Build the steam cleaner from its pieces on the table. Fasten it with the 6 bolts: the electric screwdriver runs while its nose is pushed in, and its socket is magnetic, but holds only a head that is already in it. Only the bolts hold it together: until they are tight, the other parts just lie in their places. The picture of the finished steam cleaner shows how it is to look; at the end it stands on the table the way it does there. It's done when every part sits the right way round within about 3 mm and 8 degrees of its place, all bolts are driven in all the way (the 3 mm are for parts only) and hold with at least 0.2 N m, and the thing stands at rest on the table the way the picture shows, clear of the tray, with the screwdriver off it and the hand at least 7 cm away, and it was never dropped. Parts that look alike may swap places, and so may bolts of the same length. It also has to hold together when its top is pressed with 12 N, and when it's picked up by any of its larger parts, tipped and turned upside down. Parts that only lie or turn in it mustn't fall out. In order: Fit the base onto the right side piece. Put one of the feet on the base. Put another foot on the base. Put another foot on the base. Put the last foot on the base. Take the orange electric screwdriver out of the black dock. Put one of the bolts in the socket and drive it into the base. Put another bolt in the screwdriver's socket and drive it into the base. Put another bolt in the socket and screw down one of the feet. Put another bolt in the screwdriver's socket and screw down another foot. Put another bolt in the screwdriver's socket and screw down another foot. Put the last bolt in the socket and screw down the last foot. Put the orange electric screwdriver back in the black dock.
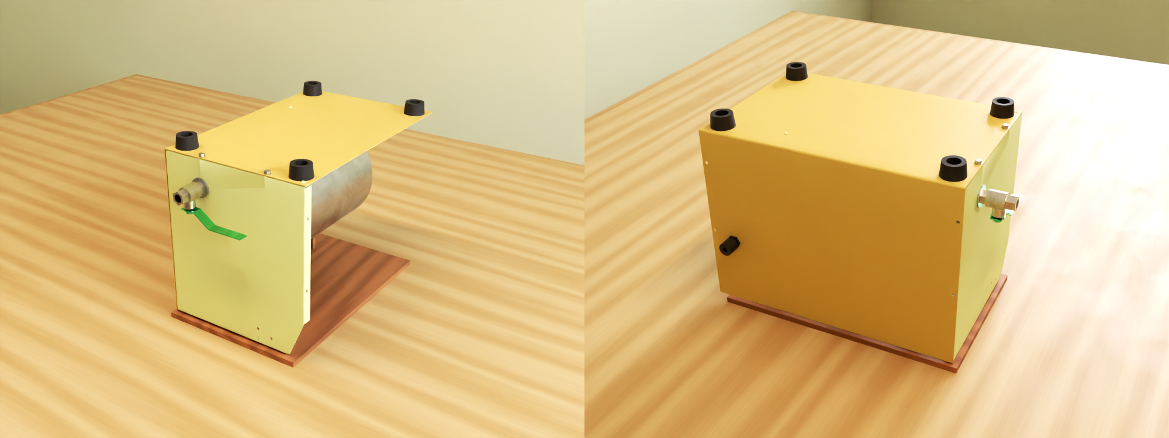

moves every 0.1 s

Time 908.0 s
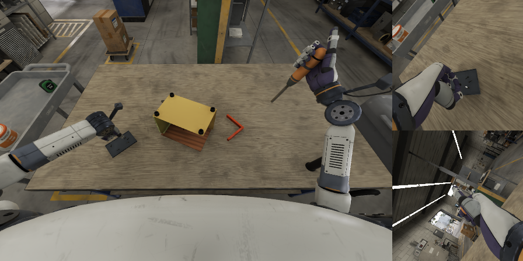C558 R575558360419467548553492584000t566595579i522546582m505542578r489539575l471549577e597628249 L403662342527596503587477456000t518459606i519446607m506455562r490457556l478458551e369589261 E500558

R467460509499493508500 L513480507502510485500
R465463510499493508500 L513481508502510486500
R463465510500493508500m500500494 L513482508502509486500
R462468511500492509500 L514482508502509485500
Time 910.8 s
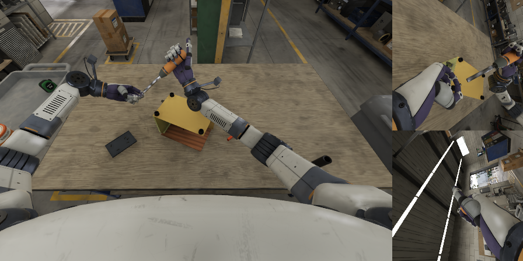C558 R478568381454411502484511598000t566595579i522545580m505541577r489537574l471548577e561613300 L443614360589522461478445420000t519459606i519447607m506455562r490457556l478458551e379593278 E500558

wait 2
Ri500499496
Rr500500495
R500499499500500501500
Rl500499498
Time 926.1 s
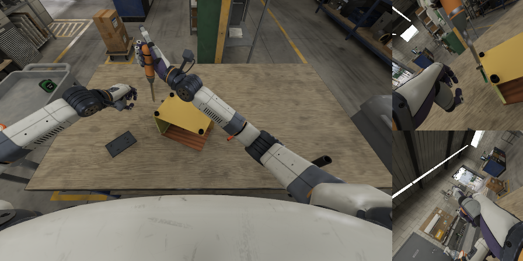C558 R446565363405473488490489599000t566595579i522543580m505539576r489536573l471547576e556612301 L430622361511596525476527407005t517468606i518438608m507457574r490460566l479461559e367583262 E500558

R488511492504500490500m500501494r500501495 L498503500489511507500
R492514495502500493500 L498503500490511507500
R495516498502500496500l500499498 L498503500491510506500
R497518498 L499502500492508505500
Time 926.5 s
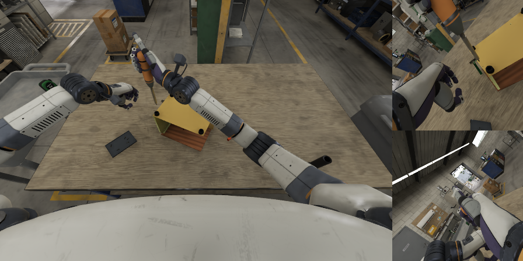C558 R441572361402484487489485598000t566595579i521543579m505539576r489536573l471546576e555613301 L429624361504600508458509410005t517468606i518438608m507457574r490460566l479461559e368581268 E500558

R499515498 L499501500493506504500
R500513499 L499501500495505503500
R500509500m500501494 L499501500496504502500
R500505500
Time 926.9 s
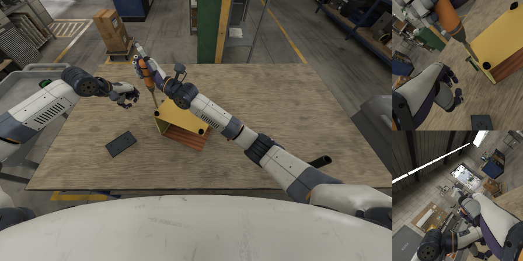C558 R441577360402485487489485598000t566595579i521543579m505539575r489536573l471546576e556614300 L428624361499600500451500413005t517468606i518438608m507457574r490460566l479461559e370581272 E500558

R500501499500500499500 L500500500499501501500
hold
L500499500
R500499500i500499495
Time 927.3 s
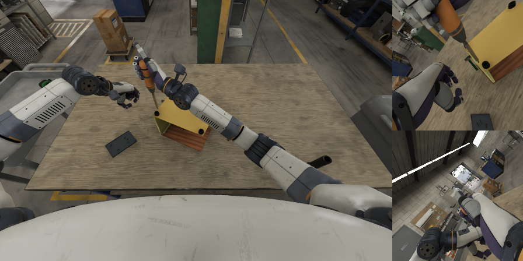C558 R441578360402485487489485598000t566595579i521543579m505539575r489536573l471546576e556614300 L428624361499600499450499413005t517468606i518438608m507457574r490460566l479461559e370581273 E500558

hold
hold
hold
hold
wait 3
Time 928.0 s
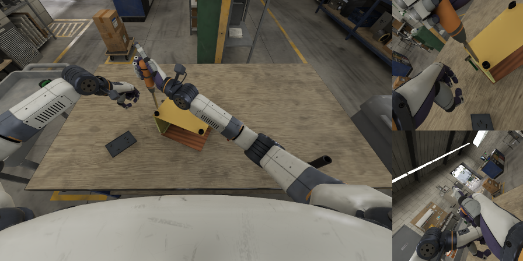C558 R441578360402485487489485598000t566595579i521543579m505539575r489536572l471546576e556614300 L428624361499600499450499413005t517468606i518438608m507457574r490460566l479461559e370581273 E500558

hold
hold
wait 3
R500499501
R501499502
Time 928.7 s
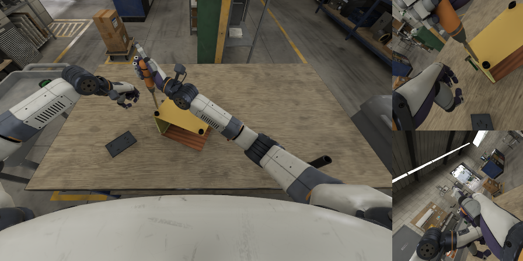C558 R441578361402485487489485598000t566595579i521543579m505539575r489536572l471546576e556614300 L428624361499600499450499413005t517468606i518438608m507457574r490460566l479461559e370581273 E500558

R502500502
R501502500
R500503499
R500503499
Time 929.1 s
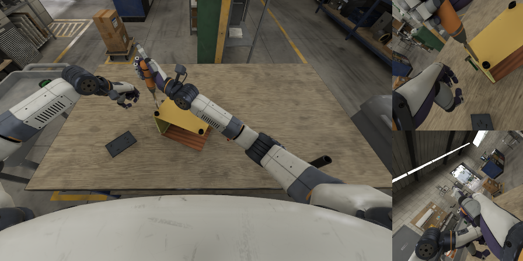C558 R441579361402485487489485598000t566595579i521543579m505539575r489536572l471546576e556614300 L428624361499600499450499413005t517468606i518438608m507457574r490460566l479461559e370581273 E500558

R500502500
R500502500
R500501500
R500501500
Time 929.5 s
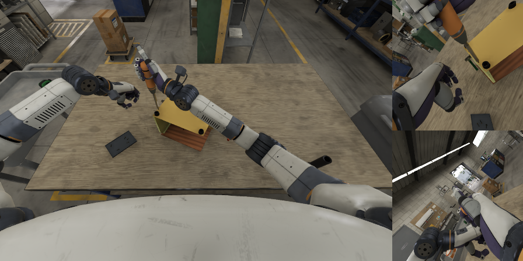C558 R441580361402485487489485598000t566595579i521543579m505539575r489536573l471546576e557614300 L428624361499600499450499413005t517468606i518438608m507457574r490460566l479461559e370581273 E500558

hold
R500499500
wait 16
R500500500
R499500501
R499501500
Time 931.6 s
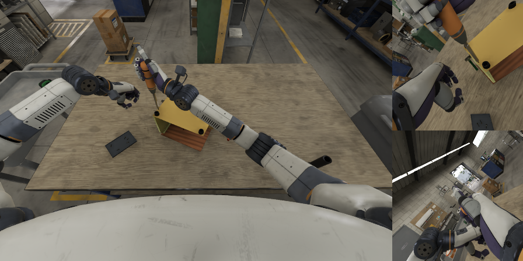C558 R441580361402485487489485598000t566595579i521543579m505539575r489536572l471546576e557613301 L428624361499600499450499413005t517468606i518438608m507457574r490460566l479461559e370581273 E500558

R499501498
R500501497
R500500497
R499500499
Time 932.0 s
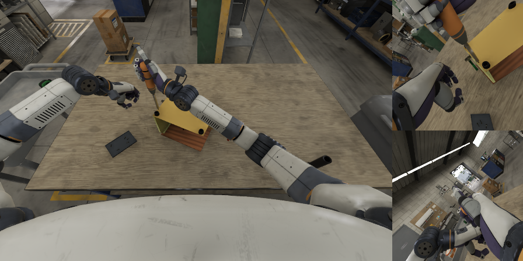C558 R441580360402485487489485598000t566595579i521543579m505539575r489536572l471546576e557614300 L428624361499600499450499413005t517468606i518438608m507457574r490460566l479461559e370581273 E500558

R498500501
R499500502
R502500502
R503498501m500501494
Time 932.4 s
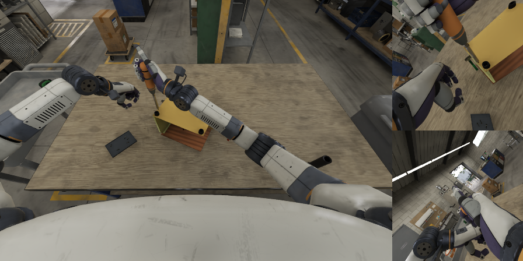C558 R441580361402485487489485598000t566595579i521543579m505539575r489536572l471546576e557613300 L428624361499600499450499413005t517468606i518438608m507457574r490460566l479461559e370581273 E500558

R503498501
R502499499
R501500498
R499500498
